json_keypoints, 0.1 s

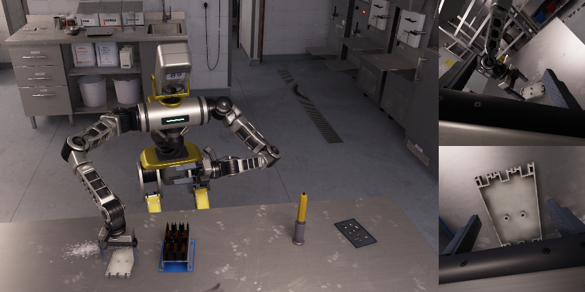R 533 -297 800, 0 0 -100, -32 -95 0, 100. L 389 -49 1011, 1 -100 0, -50 -1 -87, 100. Base. Camera 1674 -261 1864, -84 24 -49, 28 96 0
{"right": {"points": [533.2, -296.6, 919.6, 552.7, -239.6, 799.7, 514.2, -353.4, 799.5]}, "left": {"points": [388.6, 70.9, 1010.2, 359.3, -49.4, 958.7, 419.3, -48.7, 1062.5]}, "base": [0.0, 0.0, 0.000]}

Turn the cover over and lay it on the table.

{"right": {"points": [533.5, -295.9, 902.7, 552.9, -239.0, 782.8, 514.3, -352.7, 782.7]}, "left": {"points": [388.6, 71.3, 1010.2, 359.4, -49.0, 958.7, 419.3, -48.3, 1062.6]}, "base": [0.0, -0.1, 0.000]}
